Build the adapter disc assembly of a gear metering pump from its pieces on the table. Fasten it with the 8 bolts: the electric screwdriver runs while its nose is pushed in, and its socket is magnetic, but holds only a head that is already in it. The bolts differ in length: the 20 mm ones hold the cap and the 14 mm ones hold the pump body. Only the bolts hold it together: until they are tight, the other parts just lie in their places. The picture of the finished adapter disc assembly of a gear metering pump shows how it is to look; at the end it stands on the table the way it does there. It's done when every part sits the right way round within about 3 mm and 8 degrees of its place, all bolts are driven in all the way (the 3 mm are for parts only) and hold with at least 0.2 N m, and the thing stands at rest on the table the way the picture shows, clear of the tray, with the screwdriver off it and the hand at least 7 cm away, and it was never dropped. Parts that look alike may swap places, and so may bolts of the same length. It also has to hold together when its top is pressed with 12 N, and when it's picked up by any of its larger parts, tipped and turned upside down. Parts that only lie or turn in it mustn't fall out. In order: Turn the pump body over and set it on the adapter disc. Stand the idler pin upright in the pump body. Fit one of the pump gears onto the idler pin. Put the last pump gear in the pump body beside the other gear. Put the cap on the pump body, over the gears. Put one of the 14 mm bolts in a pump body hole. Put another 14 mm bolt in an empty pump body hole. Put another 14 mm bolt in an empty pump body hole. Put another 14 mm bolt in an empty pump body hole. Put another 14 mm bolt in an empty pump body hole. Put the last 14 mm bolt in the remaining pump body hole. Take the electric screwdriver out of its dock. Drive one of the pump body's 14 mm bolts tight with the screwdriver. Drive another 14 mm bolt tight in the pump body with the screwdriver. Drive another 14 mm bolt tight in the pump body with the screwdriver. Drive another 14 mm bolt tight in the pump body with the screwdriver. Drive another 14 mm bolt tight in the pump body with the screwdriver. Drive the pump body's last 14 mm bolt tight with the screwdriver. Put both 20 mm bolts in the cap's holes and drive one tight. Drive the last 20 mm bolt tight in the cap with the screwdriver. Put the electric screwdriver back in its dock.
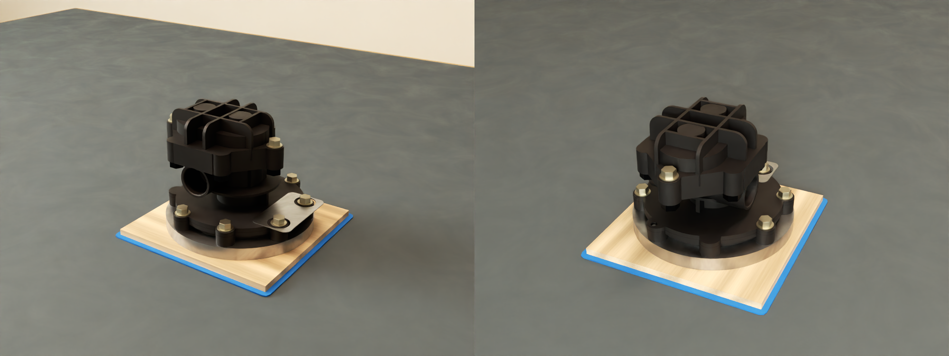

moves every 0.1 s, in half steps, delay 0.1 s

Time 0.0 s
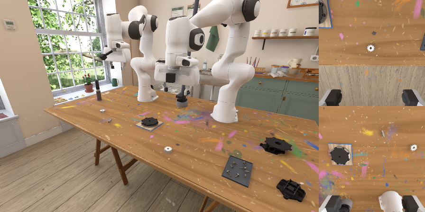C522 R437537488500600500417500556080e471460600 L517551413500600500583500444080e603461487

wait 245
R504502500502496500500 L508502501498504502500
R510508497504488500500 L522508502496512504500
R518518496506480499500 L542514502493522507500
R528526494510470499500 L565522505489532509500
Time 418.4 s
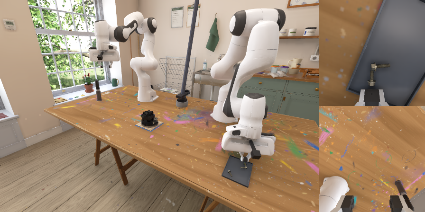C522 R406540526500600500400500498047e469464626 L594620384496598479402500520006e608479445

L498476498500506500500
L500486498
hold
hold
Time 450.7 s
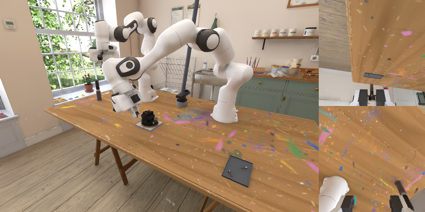C522 R406540526500600500400500498047e470464626 L472583423547584473540507591010e555495467

L491488587514534495500e524514446
L500488598512534497500e525506458
L507492606508534499500e522492476
L515498605506530499500
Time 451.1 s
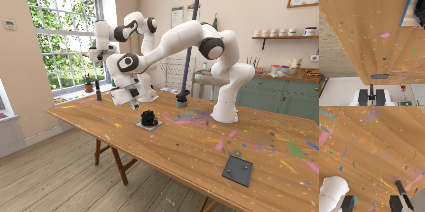C522 R406540526500600500400500498047e469464626 L470580440543585469562497579010e560497456

L521504605504528500500e516478505
L523508602504526502500
L527516600502524502500
L528522598500520502500
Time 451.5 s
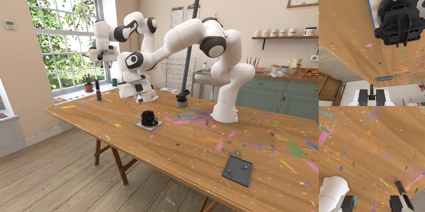C522 R406540526500600500400500498047e469464626 L473580462535586463577496563010e564492456

L532538596498518502500
L532550590498518502500
L531562578498516502500
L527570562498512502500
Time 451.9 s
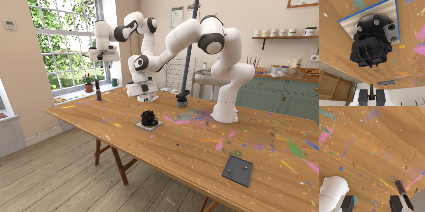C522 R406540526500600500400500498047e469464626 L479585479528586458585498553010e563490460

L525574538498508502500
L522570520500506500500e481530492
L518566498500504500500
L515560489
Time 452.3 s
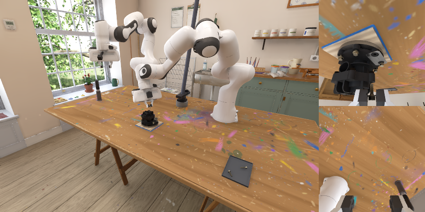C522 R406540526500600500400500498047e470464626 L485602491524586454589500546010e559494461

L511548487
L507534489
L503516494
hold
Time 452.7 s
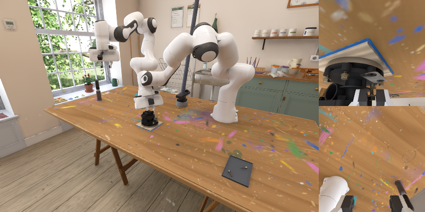C522 R406540526500600500400500498047e470464626 L487612489523586454589500545010e557499459

hold
hold
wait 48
L498504500500504498500
L498512500502506496500
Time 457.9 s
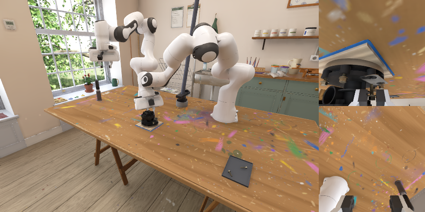C522 R406540526500600500400500498047e469464626 L487613488523586454589500545010e557499458

L498514500
L500508500500502500500
L498504502
L500504500
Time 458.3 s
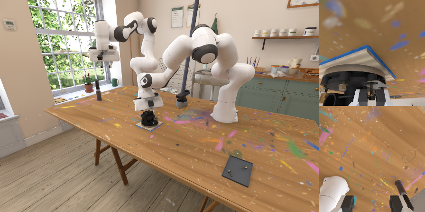C522 R406540526500600500400500498047e470464626 L487615488523586454591498542010e556500458

hold
L498502498
hold
L500502498
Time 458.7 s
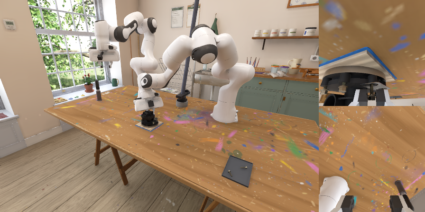C522 R406540526500600500400500498047e470464626 L486615488523586454591499542010e556501458

L504502498
L506502499
L506502501
L502502504
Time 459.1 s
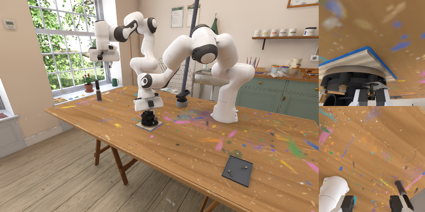C522 R406540526500600500400500498047e470464626 L487615488523586454591499542010e556500458

L500502504
L496502504
L498502502
L500502500
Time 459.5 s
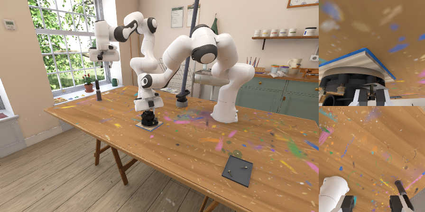C522 R406540526500600500400500498047e470464626 L487616489523585453591498542010e555501458

hold
L500502500
hold
hold
